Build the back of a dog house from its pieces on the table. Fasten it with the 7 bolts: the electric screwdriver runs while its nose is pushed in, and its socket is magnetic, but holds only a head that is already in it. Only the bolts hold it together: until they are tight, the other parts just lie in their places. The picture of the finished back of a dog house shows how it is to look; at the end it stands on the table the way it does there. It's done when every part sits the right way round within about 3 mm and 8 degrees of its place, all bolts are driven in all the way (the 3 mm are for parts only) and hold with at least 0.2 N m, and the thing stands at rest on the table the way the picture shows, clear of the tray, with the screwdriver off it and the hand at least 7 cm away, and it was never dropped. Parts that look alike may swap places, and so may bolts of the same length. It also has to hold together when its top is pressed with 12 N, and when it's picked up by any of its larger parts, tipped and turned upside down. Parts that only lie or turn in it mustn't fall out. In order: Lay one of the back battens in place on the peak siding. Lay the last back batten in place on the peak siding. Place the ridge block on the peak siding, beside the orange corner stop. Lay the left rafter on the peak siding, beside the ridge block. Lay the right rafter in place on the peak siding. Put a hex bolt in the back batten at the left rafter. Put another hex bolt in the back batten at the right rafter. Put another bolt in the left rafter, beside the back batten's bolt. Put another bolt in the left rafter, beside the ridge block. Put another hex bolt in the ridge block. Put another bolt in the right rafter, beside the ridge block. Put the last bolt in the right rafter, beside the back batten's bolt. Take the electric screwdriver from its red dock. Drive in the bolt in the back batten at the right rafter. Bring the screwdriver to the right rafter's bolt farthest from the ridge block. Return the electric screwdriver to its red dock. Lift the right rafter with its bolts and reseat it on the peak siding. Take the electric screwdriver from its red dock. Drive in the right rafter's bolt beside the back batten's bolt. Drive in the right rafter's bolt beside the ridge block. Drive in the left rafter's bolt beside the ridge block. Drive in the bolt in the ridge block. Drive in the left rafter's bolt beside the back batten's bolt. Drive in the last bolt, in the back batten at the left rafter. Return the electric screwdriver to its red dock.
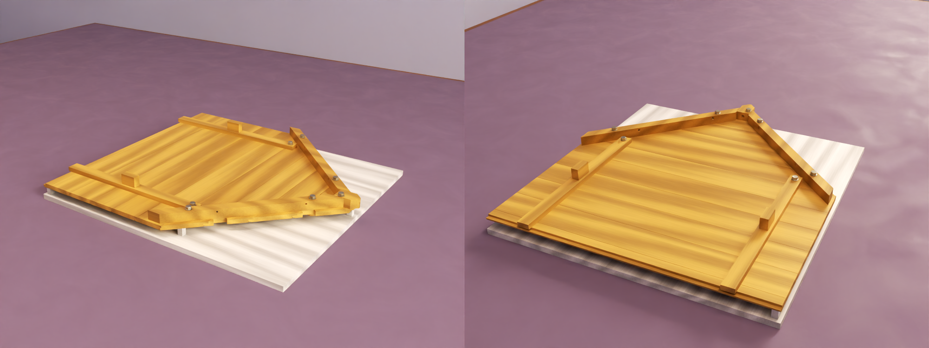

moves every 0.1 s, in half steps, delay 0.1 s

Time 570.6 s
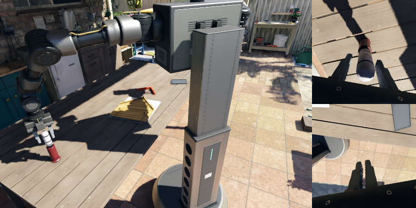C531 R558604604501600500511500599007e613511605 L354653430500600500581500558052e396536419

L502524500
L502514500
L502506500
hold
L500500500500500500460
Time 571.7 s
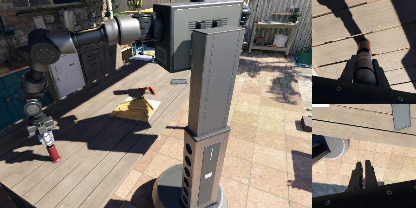C531 R558604604501600500511500599007e613511605 L355658430500600500581500558032e393537425

hold
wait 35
L498496498
L498480498
L498458498e516484462
Re502504500 L500434498e520472454
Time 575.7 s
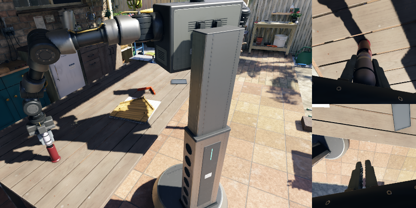C531 R558604604501600500511500599007e613511605 L354656430500600500581500558032e394537423

L500420500
L500414498
L500414504
L500422504
L502426508
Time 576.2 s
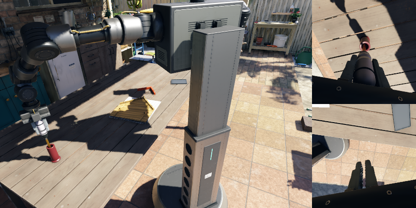C531 R558604604501600500511500599007e614512605 L354637430499600500581500558032e400529411

L514430522
L528442540
L541466564
L551488580e498508504
L553504590
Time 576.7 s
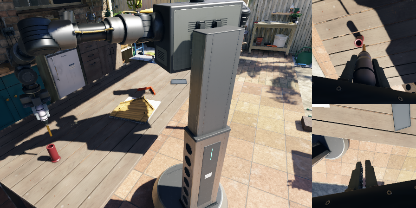C531 R558604604501600500511500599007e613512605 L359622438499600500581500559032e404525406

L551510590
L553510594
L555510592
L557510591
L557510587
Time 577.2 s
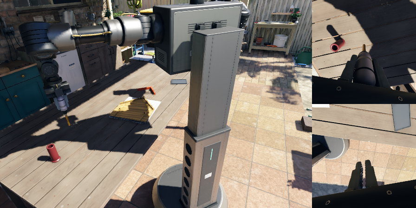C531 R558604604501600500511500599007e614512605 L373624461499600500581500559032e399528413

L557508589
L557508591
L553512590e469520576
L551514588500500498500
L549512588e475518586
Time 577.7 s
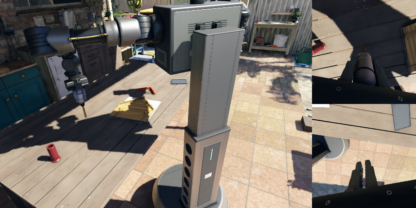C531 R558604604501600500511500599007e614512605 L388627485500600500581500559032e391534430

L551512588
L549512586e483516594
L551514586
L549512588
L549514588e499520600
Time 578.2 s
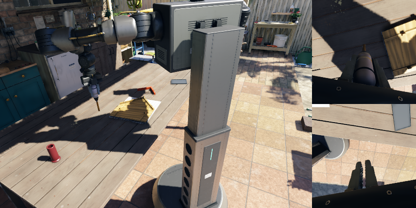C531 R558604604501600500511500599007e613512606 L401631508500600500581500559032e386539454

L551514592
L555512594502500500500e511514610
L557512593e517504610
L555508592
L549504590
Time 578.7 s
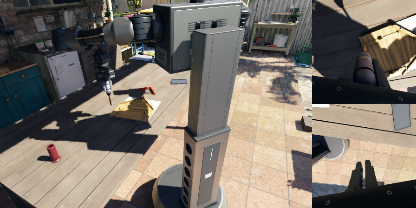C531 R558604604501600500511500599007e614512605 L414636531500600500581499559032e388543482

L547506588
L547510588
L547518584
L543528578e545518578
L535534562
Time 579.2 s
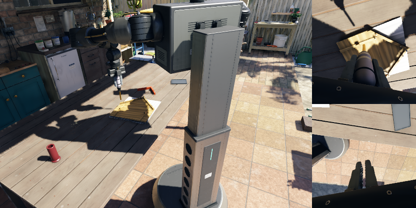C531 R558604604501600500511500599007e614512605 L427639555500600500581499559032e398547507

L520536534
L508532510
L500518498
hold
L500498498
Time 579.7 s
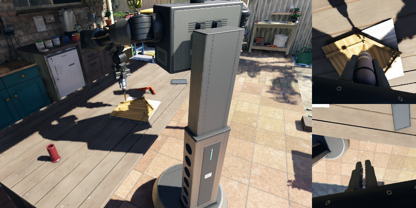C531 R558604604501600500511500599007e614512605 L432647563500600501581499559032e405552515

hold
hold
hold
hold
hold
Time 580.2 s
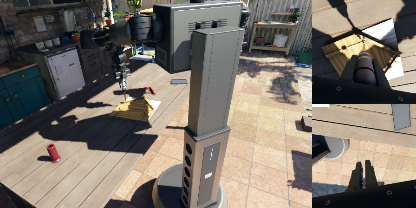C531 R558604604501600500511500599007e614512605 L432647563500600501581499559032e405552515

hold
hold
hold
hold
hold
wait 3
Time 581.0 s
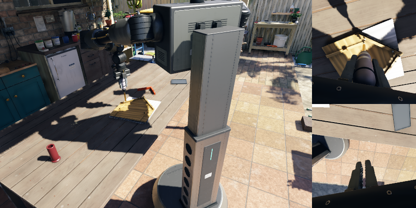C531 R558604604501600500511500599007e614512605 L432647563500600501581499559032e405552515

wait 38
L500500500
L496506502
L494512502
L496512500
L500508500
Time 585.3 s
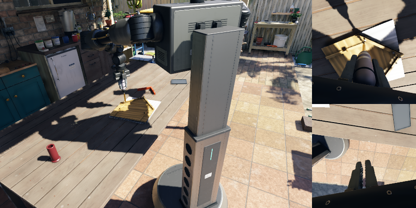C531 R558604604501600500511500599007e614512605 L431649564500600501581499559032e405553515

L502504500
L502504502
L502504502
L502504502
L502508500
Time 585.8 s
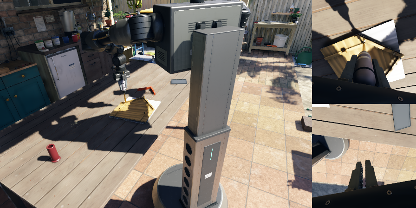C531 R558604604501600500511500599007e614512605 L431651564500600501581499559032e405554516

L502510500
hold
hold
L500506498
hold
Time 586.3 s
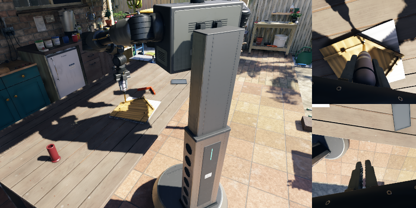C531 R558604604501600500511500599007e614512605 L432651564500600501581499559032e406555516

hold
L500506498
hold
L500504498
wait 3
L502506498
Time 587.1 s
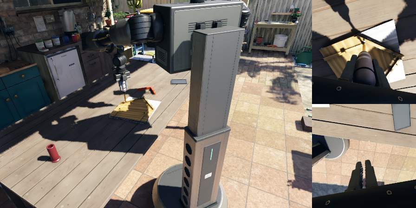C531 R558604604501600500511500599007e614512605 L432651564500600501581499559032e406555516

hold
hold
hold
hold
hold
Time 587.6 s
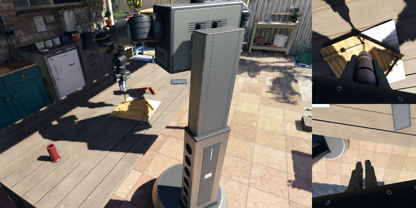C531 R558604604501600500511500599007e614512605 L432652564500600501581500559032e406555516

L500506498
hold
L500508498
hold
hold
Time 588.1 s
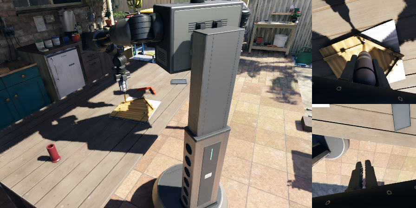C531 R558604604501600500511500599007e614512605 L432652564500600501581499559032e406555516

hold
hold
hold
hold
hold
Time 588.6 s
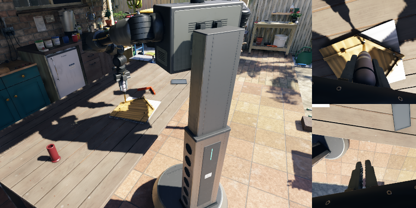C531 R558604604501600500511500599007e614512605 L432652564500600501581499559032e406555516

hold
hold
L500506498
hold
hold
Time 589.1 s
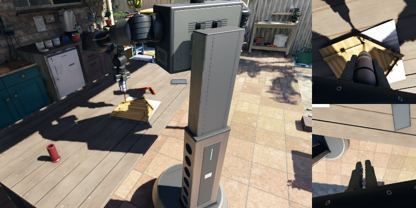C531 R558604604501600500511500599007e614512605 L432652564500600501581499559032e406555516

L500506498
L500508498
hold
hold
hold
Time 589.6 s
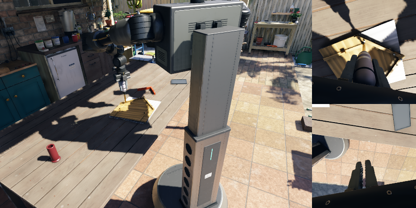C531 R558604604501600500511500599007e614512605 L432652564500600501581499559032e406555516

hold
hold
hold
L500508498
hold
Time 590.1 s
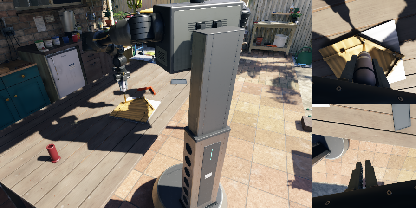C531 R558604604501600500511500599007e614512605 L432652564500600501581499559032e406555516

hold
hold
hold
L500508498
L502508498
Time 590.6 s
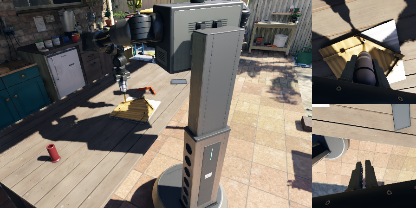C531 R558604604501600500511500599007e614512605 L432653564500600501581499559032e406556516

hold
hold
hold
hold
hold
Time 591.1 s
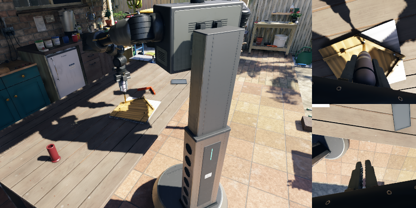C531 R558604604501600500511500599007e614512605 L432653564500600501581500559032e406556516

hold
hold
hold
hold
hold
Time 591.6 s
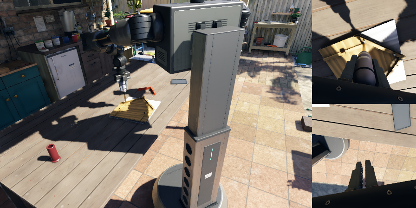C531 R558604604501600500511500599007e614512605 L432653564500600501581500559032e406556516

L500506498
hold
L502508498
hold
hold
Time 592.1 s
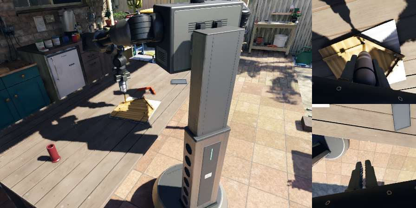C531 R558604604501600500511500599007e614512605 L432653564500600501581500559032e406556516

hold
hold
L500506500
hold
hold
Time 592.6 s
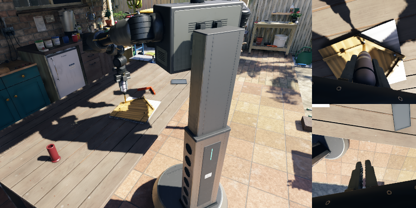C531 R558604604501600500511500599007e614512605 L432653564500600501581500559032e406556516

hold
hold
hold
hold
L500506498
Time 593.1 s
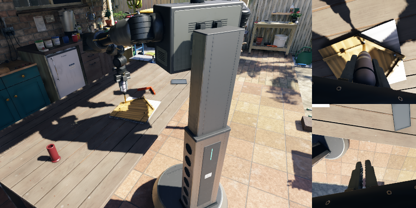C531 R558604604501600500511500599007e614512605 L432653564500600501581500559032e407556516

hold
hold
hold
hold
hold
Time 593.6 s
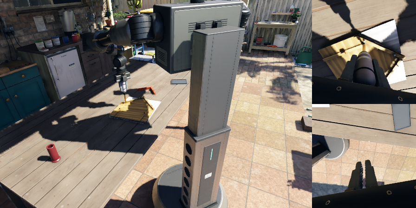C531 R558604604501600500511500599007e614512605 L432653564500600501581500559032e406556516

L500506498
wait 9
L500502498
L502496498498500500500
L500494498498500498500
L492496498498502492500
L484494498500500486500
L480494498500500480500
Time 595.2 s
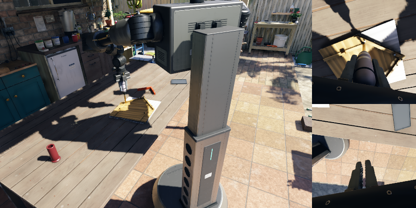C531 R558604604501600500511500599007e614512605 L431653564502600500581498558032e406556515

L474496498500500478500
L472498498502500476500
L470500498502500474500
L470500500502500472500
L470502500502500472500
